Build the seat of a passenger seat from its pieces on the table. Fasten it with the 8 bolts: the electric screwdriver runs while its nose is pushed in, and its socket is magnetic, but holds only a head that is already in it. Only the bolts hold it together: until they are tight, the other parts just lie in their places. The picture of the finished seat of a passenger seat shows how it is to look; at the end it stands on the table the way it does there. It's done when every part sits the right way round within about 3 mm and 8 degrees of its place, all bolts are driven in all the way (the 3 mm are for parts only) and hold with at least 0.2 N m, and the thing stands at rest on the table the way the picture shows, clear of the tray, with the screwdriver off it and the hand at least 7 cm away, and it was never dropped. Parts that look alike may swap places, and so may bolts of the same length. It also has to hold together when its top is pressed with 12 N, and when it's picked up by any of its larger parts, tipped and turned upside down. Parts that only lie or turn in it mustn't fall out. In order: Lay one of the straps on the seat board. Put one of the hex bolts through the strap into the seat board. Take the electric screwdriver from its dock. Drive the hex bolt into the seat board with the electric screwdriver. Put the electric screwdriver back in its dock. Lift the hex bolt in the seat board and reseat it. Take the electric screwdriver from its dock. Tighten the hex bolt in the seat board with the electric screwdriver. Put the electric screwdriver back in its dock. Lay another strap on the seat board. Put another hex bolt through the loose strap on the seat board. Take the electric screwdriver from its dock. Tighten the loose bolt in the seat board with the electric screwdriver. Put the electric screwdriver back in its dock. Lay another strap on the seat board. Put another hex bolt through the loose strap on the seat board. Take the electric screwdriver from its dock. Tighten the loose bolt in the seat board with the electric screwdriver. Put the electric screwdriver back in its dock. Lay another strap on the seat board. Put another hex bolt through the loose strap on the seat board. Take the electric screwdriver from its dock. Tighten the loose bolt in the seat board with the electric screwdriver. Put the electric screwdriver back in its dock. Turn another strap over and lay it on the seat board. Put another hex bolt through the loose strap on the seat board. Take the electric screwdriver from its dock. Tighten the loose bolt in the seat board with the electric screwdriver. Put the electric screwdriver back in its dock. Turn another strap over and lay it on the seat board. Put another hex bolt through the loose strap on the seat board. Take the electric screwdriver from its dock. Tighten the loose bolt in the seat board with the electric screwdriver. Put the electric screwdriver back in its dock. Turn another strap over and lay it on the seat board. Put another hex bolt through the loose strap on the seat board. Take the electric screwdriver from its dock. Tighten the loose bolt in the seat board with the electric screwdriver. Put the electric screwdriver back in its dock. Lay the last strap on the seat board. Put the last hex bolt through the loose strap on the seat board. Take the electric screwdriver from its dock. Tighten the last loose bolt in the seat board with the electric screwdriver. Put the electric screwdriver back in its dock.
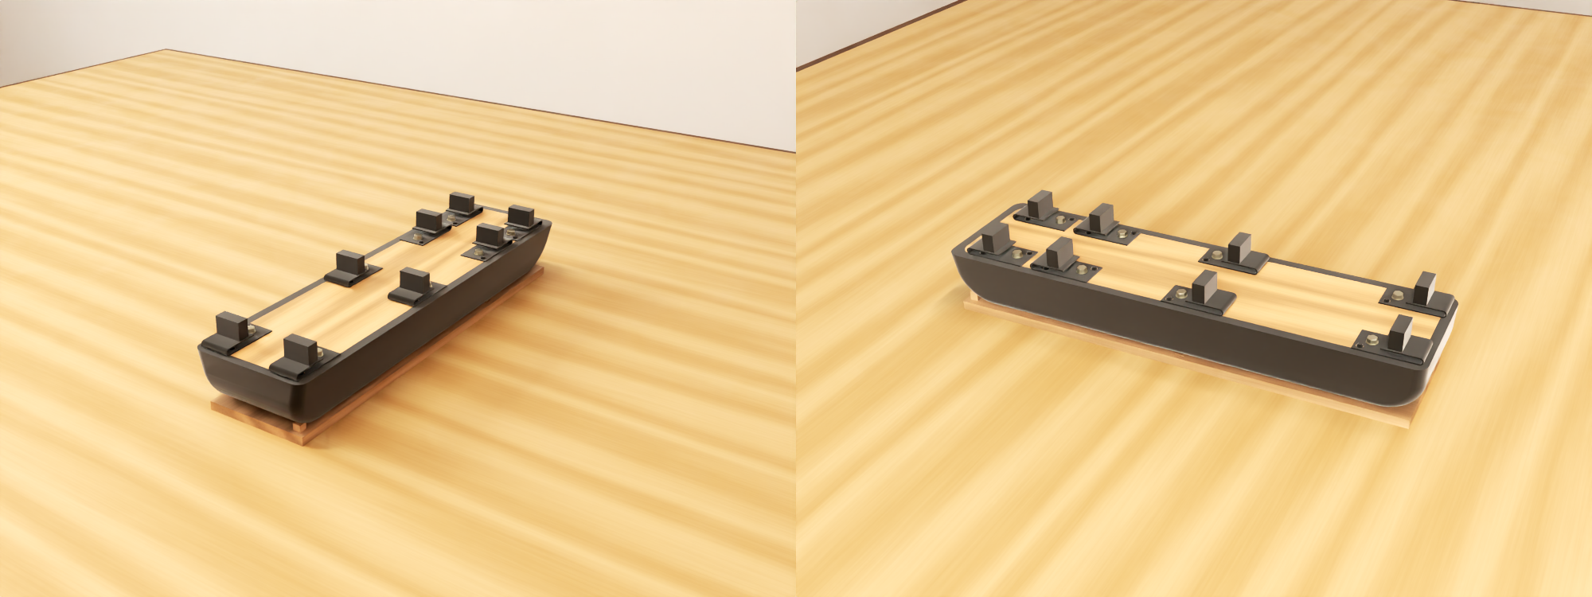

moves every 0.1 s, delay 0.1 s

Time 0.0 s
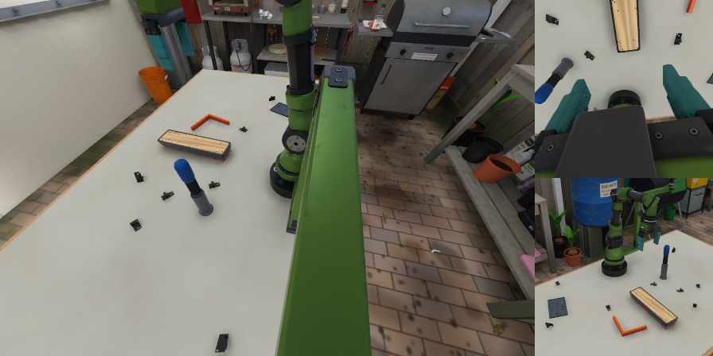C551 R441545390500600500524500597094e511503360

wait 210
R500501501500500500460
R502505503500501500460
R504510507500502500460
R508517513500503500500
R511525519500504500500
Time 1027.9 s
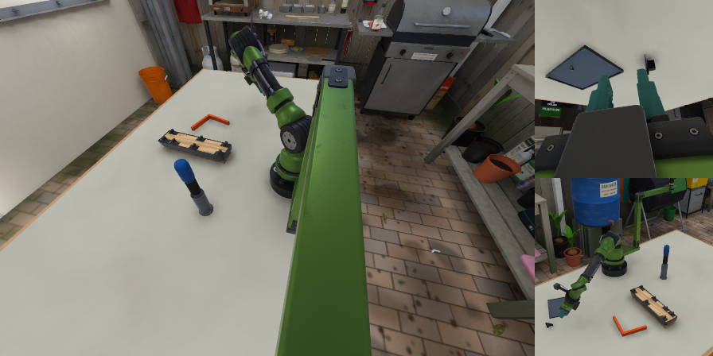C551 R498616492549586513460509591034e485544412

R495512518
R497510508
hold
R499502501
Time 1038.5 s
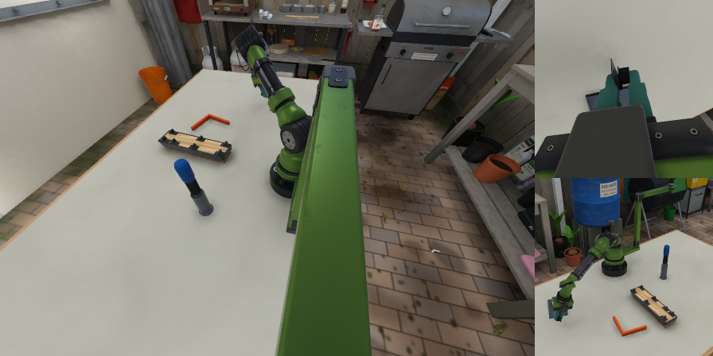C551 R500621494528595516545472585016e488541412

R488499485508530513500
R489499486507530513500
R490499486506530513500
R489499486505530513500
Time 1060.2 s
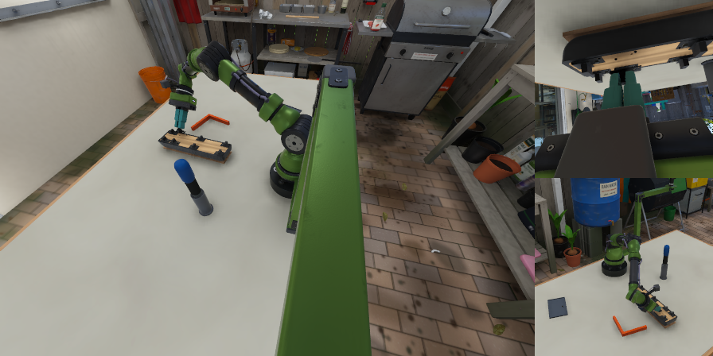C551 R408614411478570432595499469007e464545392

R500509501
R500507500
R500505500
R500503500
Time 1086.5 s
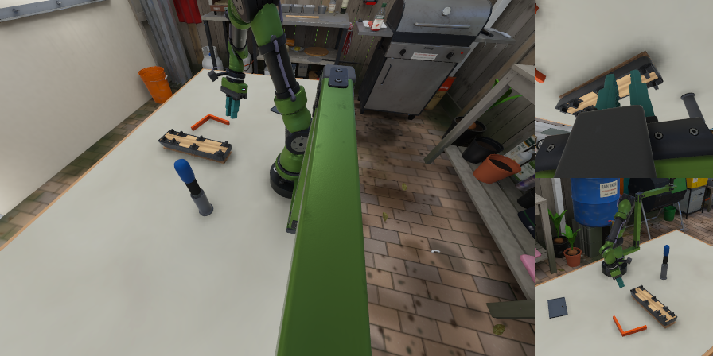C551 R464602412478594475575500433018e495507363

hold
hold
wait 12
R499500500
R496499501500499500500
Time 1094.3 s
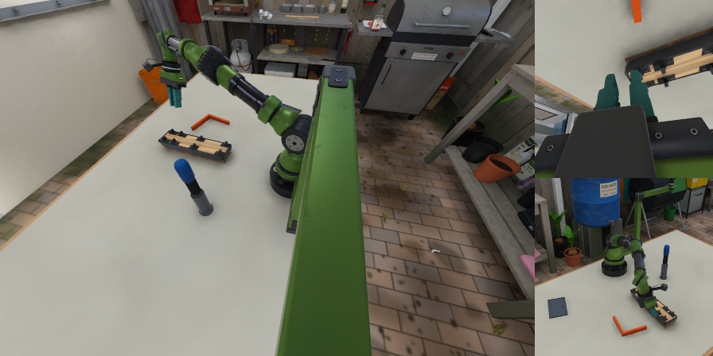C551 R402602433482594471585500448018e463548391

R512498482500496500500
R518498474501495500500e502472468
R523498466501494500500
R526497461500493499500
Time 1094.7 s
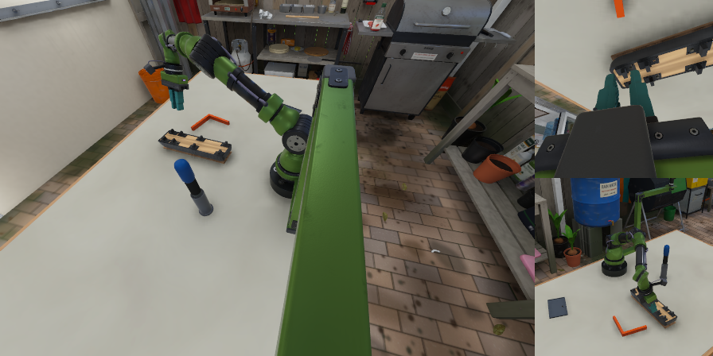C551 R407602426484594470588500453018e463538381

R529496460500492499500
R530497459500492499500
R529499458500492499500
R527500458500492499500
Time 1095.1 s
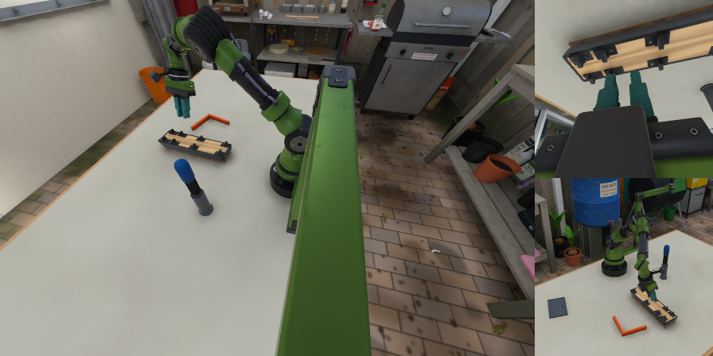C551 R419600408487594469593501462018e471524366

R526500458500492499500
R527500458499492499500
R530500459499492500500
R530501460500492500500
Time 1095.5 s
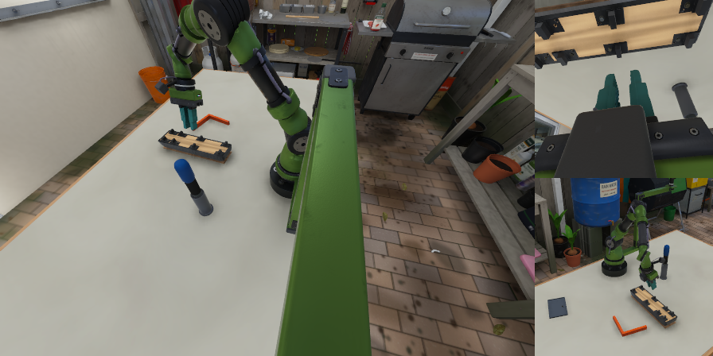C551 R432600388491594468597500475018e487511354

R527503462500493499500
R523504467499494499500
R519503474499495499500
R514502481500496500500
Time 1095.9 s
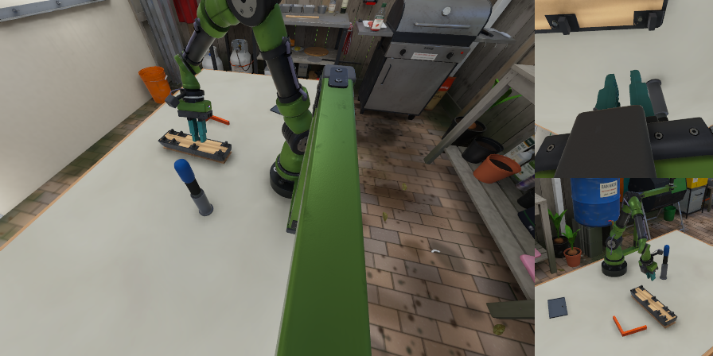C551 R442602373494594467599500484018e497506352

R508501487500497500500
R504500493
R501500497
hold
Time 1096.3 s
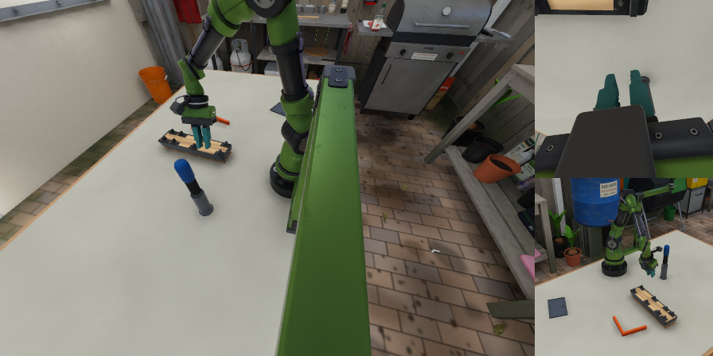C551 R446602367496594467599500488018e503504352

hold
hold
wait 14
R497500502
R493500504
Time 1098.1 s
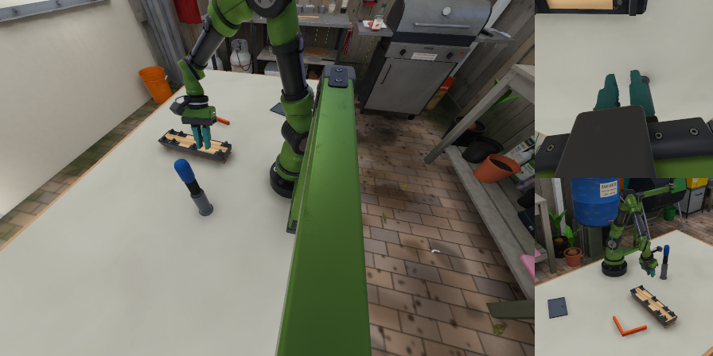C551 R446602367496594466599500488018e503504352

R486498505
R479497507500501500500e479508493
R471497511500502500500
R465499513500502500500
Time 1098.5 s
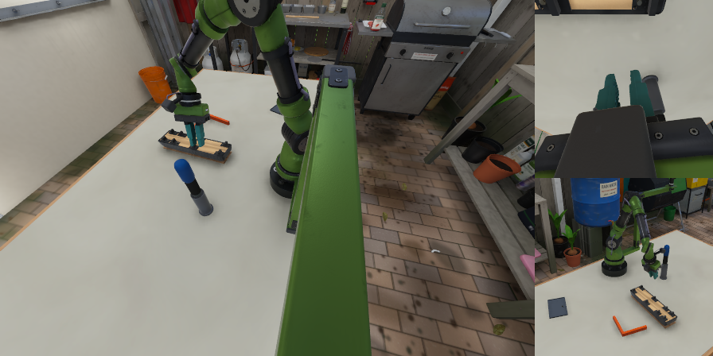C551 R437601371496594467599500487018e493508350

R462500513500503500500
R461501512
R466501510500502501500
R473502509500502501500
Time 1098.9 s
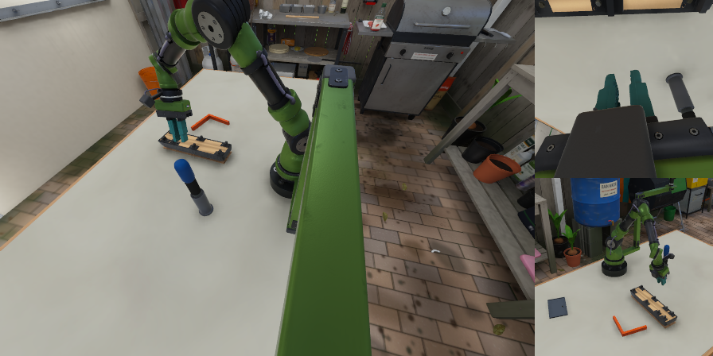C551 R423601376495594467599499484018e482514350

R482502506
R489501504500501500500
R494500502
hold
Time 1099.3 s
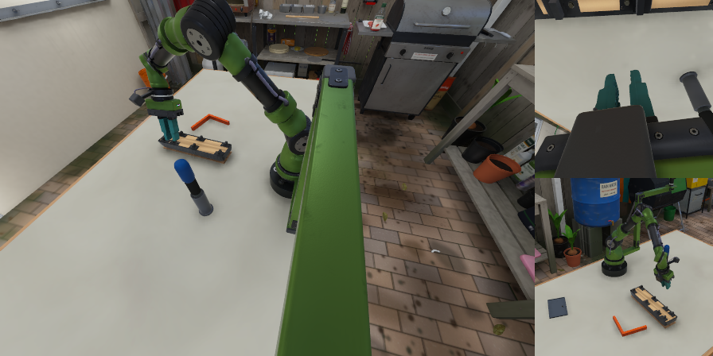C551 R416602378495594467598499482018e475519352

hold
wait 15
R499500501
R494500502
R487500504500501500500
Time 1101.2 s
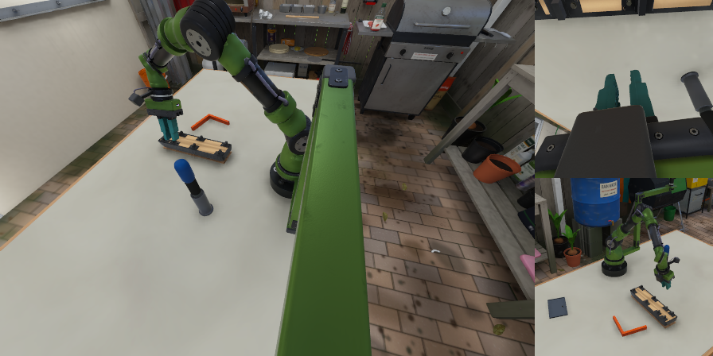C551 R415602378494594467598500482018e475519352

R477499507
R467499510
R458499513500501501500
R454499514500502501500
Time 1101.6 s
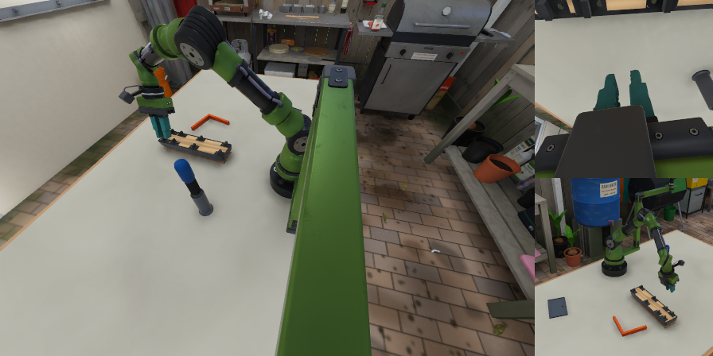C551 R406602381494594467598499481018e468525355

R458501513
R466502510500501500500
R477502507
R487501504500501501500
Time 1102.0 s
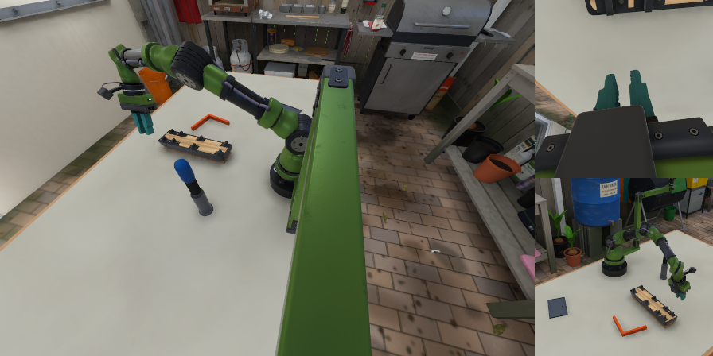C551 R388602387494594467598499480018e457540365

hold
hold
hold
hold
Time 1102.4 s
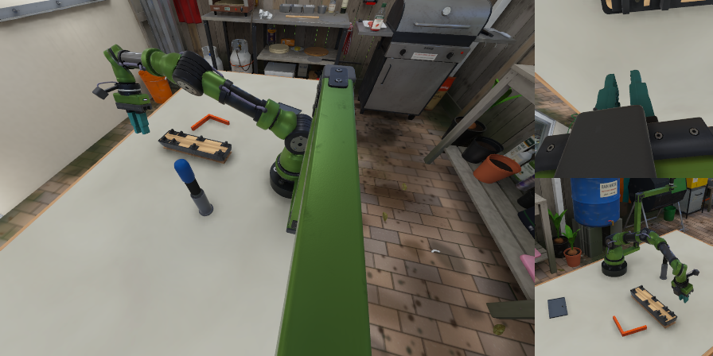C551 R385602388493594467598500479018e456544368

hold
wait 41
R503500502500502500500
R506500504500505499500
R512500508500509497500
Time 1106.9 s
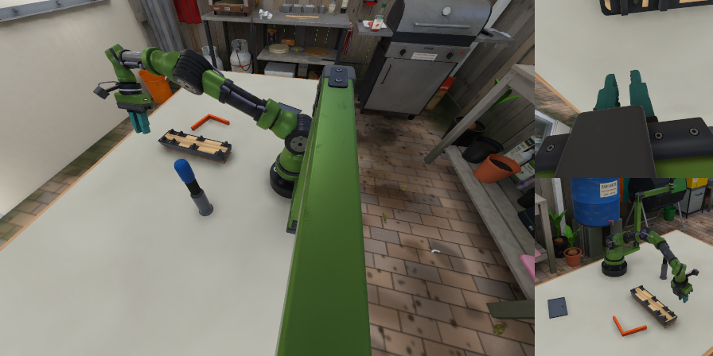C551 R386602389492594467597500477018e456543367

R517500511500513496500
R522500514499519495500e507486490
R527500516499524493500
R532501519499528492500
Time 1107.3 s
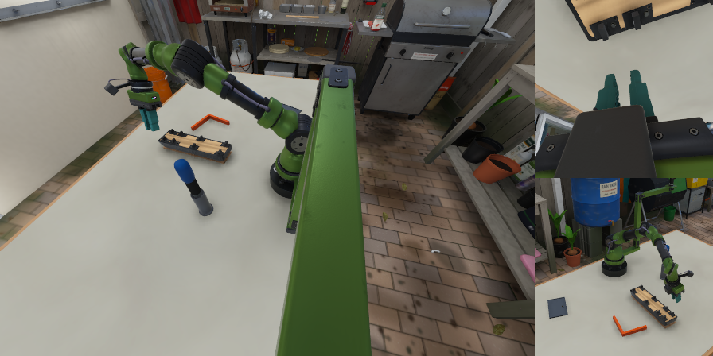C551 R394602394491594468589493454018e459538364

R536502520499530492500
R538502521498531492500
R538502522498532492500
R539502523498532491500
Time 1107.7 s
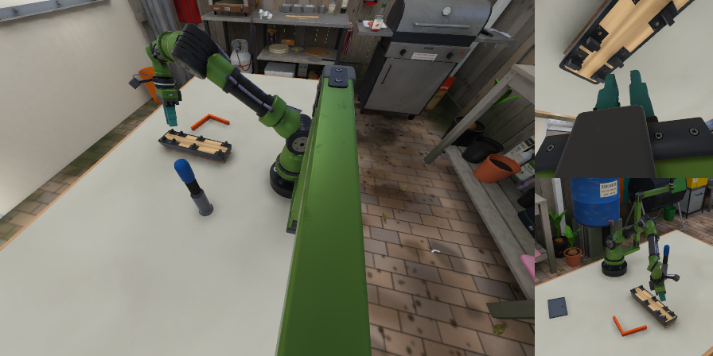C551 R410603402488595470558483420018e463531360

R539502522497531492500
R537502523497532493500e502498499
R536503525497532492500
R536503525497531492500
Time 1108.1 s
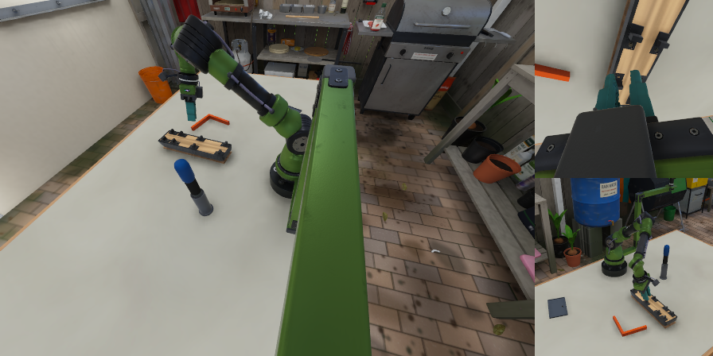C551 R427604412484595473511475404018e466528359

R538502524497532493500
R538502523497532494500
R536503522496532494500
R536504522495532494500
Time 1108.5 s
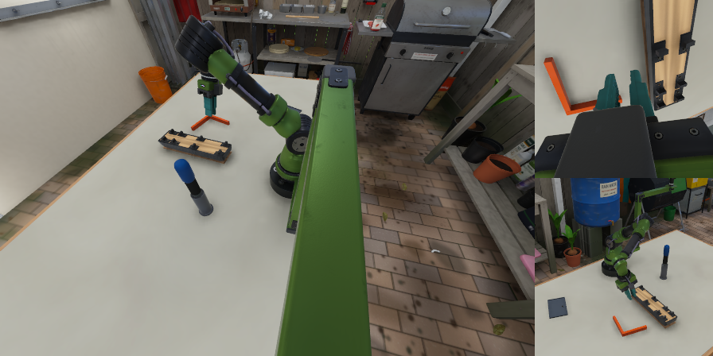C551 R443605423481595477463471412018e466528362

R536504522495531494500
R537504524495531494500
R537504524495532494500
R538505524495532494500
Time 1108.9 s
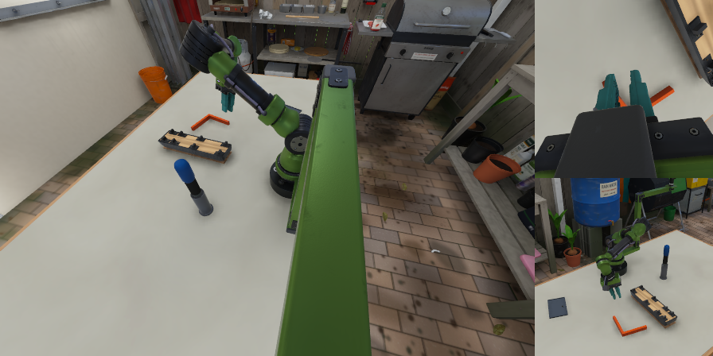C551 R459607432479595479424470443018e464531369

R539507523495532495500e496516526
R539506523494532496500
R537505524494531496500
R536504524494531495500
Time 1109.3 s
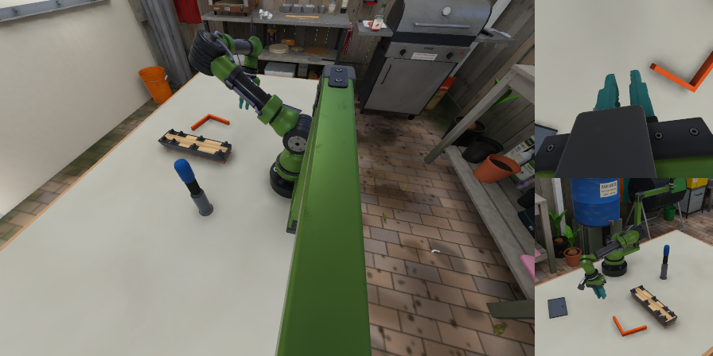C551 R476609442476595481404473488018e464537380

R536505523494532496500
R537507523494532496500
R538508524493532496500
R536507524493532497500
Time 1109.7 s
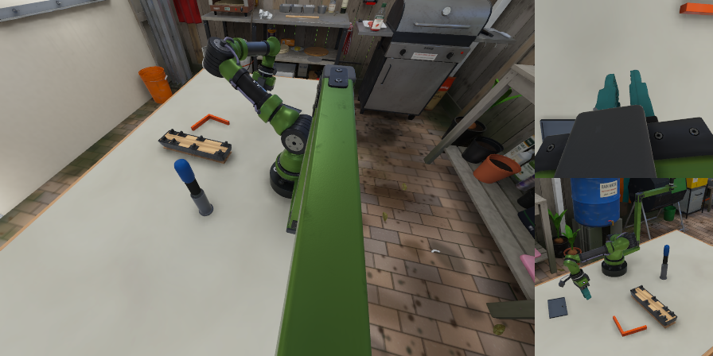C551 R494612454473595484411482543018e469546398

R535506523493531497500
R535507522493531497500
R536508520493530498500
R532509517493527498500
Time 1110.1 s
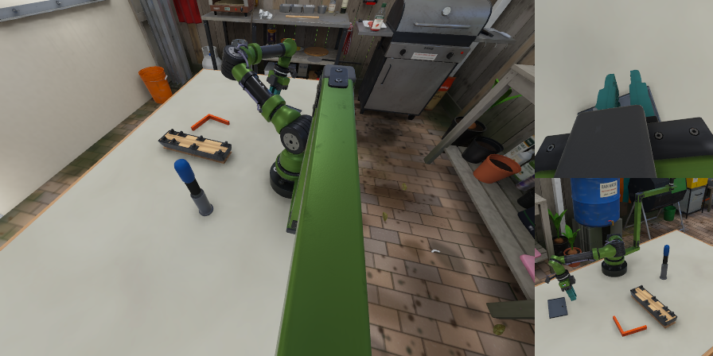C551 R508615462470595487436490576018e475552409

R528509514494523498500
R522508512496518499500
R516507509497513499500
R509507505498507500500
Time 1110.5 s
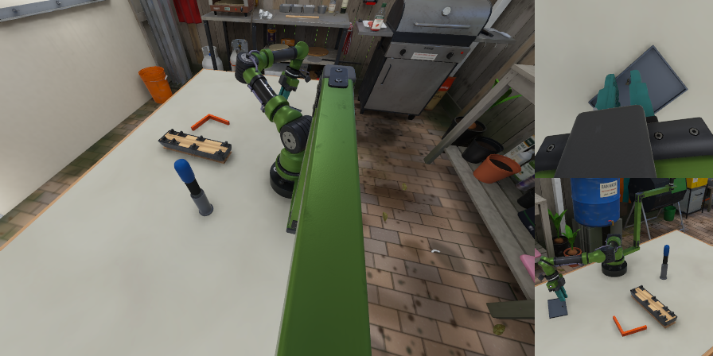C551 R519618468468594489464499593018e483559418

R504507502499503500500
R501504501
hold
hold
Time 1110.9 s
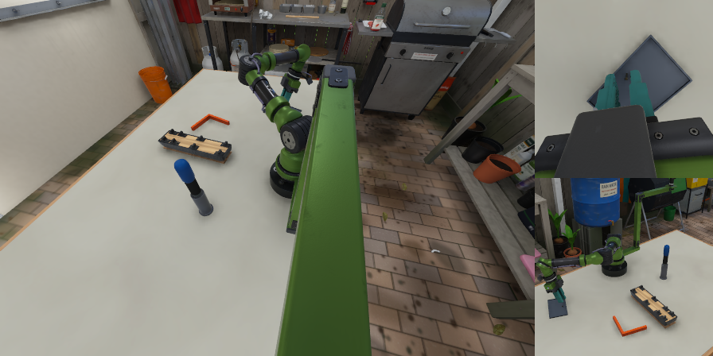C551 R521620469468594489468500595018e485562420

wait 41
R500501500500500500495
R500502500499501502500
R500505500498501505500
R499508500497501510500
R498510499496501514500
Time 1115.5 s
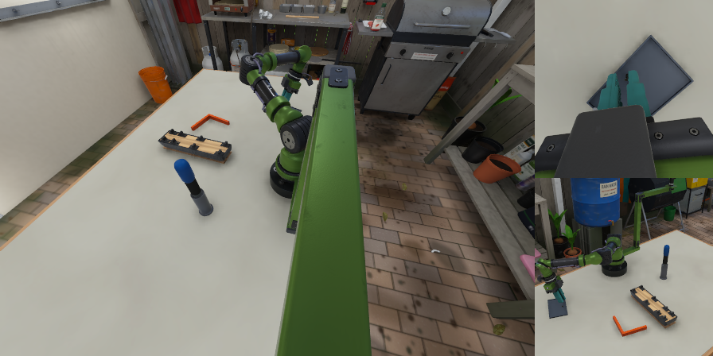C551 R521622469465593488469501595013e487562421

R498511499496501514500
R498510500497501511500
R498510499498501507500
R499510499498500504500
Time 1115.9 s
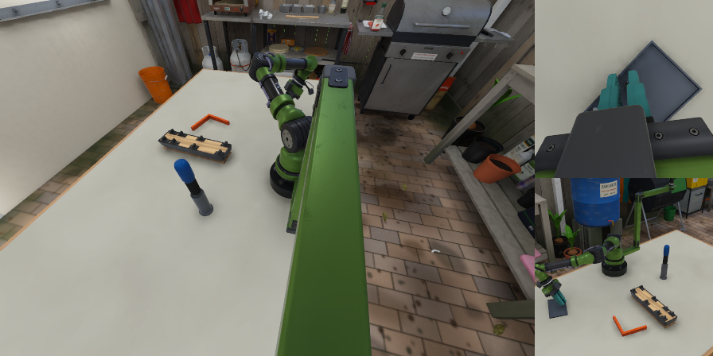C551 R520627469446583483470500595013e497562426

R500509500499500502500
R500507500
R500504500
hold
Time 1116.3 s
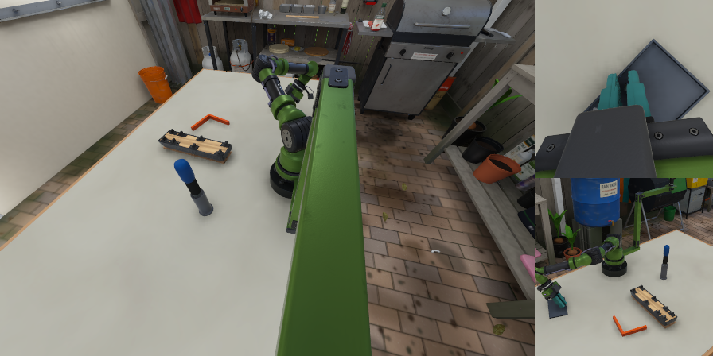C551 R520630469444581482470500595013e498564427

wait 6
R500501500500500500496
hold
R500501500500500499496
R500501500500500499497
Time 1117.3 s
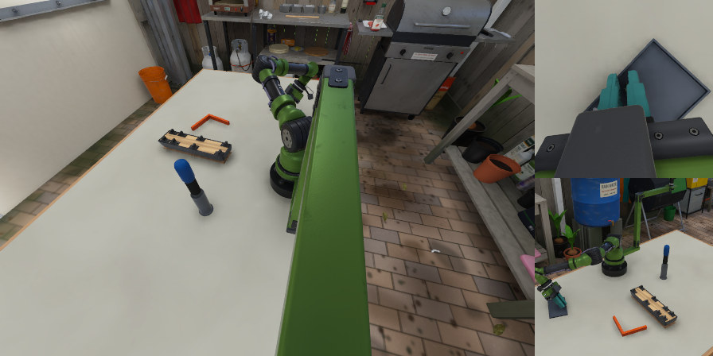C551 R520630469444581482470500595010e498564427

R500501499500500500497
hold
hold
hold
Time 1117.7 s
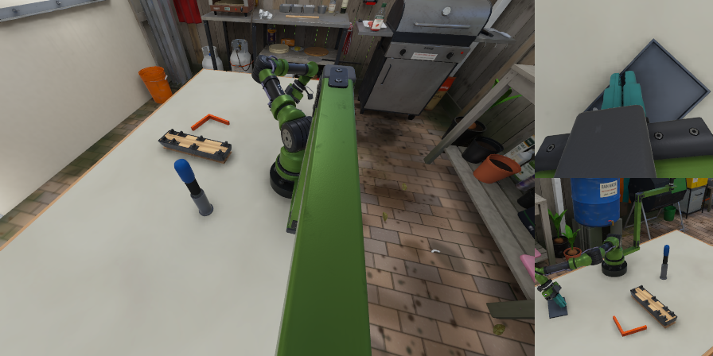C551 R520630469444581483470500595006e498564426

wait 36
R500501500
hold
hold
R500498500
R500494500
R497490497501498499500
R493489493502496498500
R488489489503493498500
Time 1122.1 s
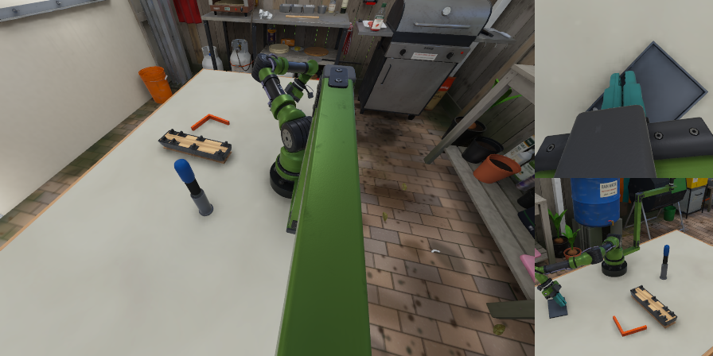C551 R519627468445582482468499595006e496561425

R485491485504491498500
R481492481504488497500
R476493477505486496500
R472492472506483495500e463489470
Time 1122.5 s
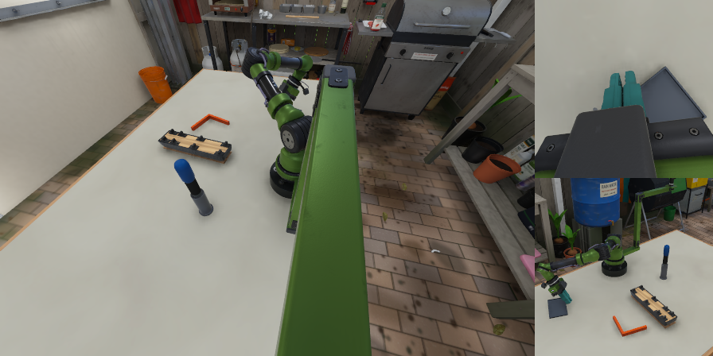C551 R512623461452585480454495589006e485555417

R469490466506479495500
R466489464505477495500
R463490463504477495500
R463490463503477495500
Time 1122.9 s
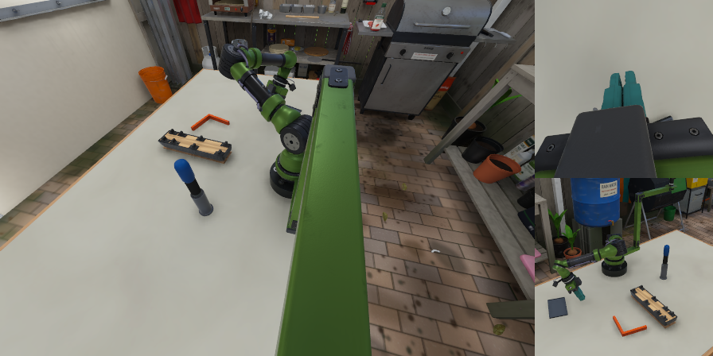C551 R499620448463590475432492573006e472550404

R464490464502476496500
R465492464501476496500
R465495463501476496500
R465497464500476497500
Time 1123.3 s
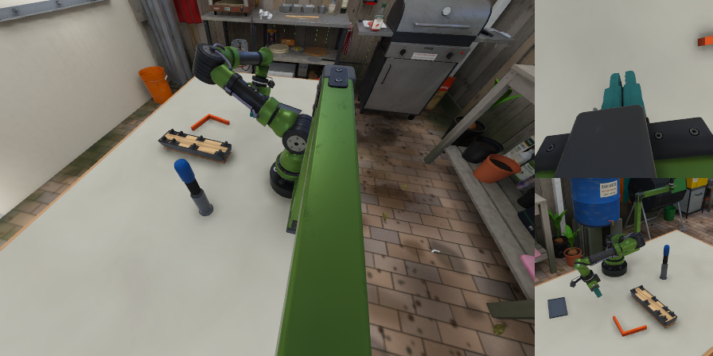C551 R483616432480593469411495545006e460545383

R466498465498476498500
R465499465497476498500
R463500464497476498500
R465501466496478498500
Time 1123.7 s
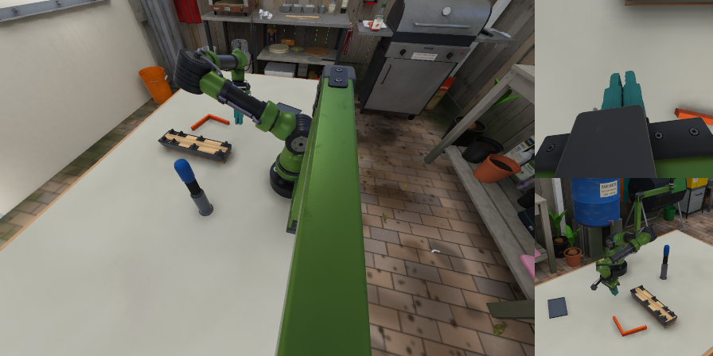C551 R468615417496593464400499510006e456542364

R468502469496480499500
R474503474496484499500
R480502479496487499500
R485501484497491500500
